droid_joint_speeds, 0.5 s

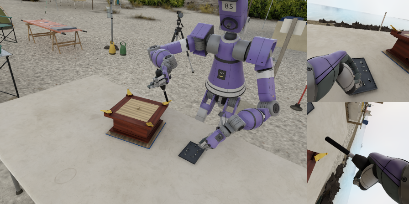R joints 76 54 -63 120 8 -49 -5, 601 -167 336, 85 -36 -38, 43 90 11, 0, tips 16 36 123, 18 44 123, 6 43 74, -10 39 72. L joints 26 28 -22 98 44 -46 37, 481 105 44, -1 -64 -77, -99 -9 8, 0, tips 18 -39 106, 19 -52 108, 6 -44 68, -10 -42 61. Torso joints 475. Base. Camera 1339 376 763, -71 -50 -49, -61 79 7

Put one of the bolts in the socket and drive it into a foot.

[-0.09, -0.55, -0.06, -0.27, -0.09, -0.02, 0.20, 1.00, -0.018, -0.006, 0.008, 0.004, -0.009, -0.011, 0.000, 0.000, 0.000, 0.000, 0.000, 0.000, -0.23, 0.09, 0.19, -0.06, 0.96, 0.30, -0.31, 1.00, 0.000, 0.000, 0.000, 0.000, 0.000, 0.000, 0.000, 0.000, 0.000, 0.000, 0.000, 0.000, -0.002, 0.000, 0.000, 0.000]
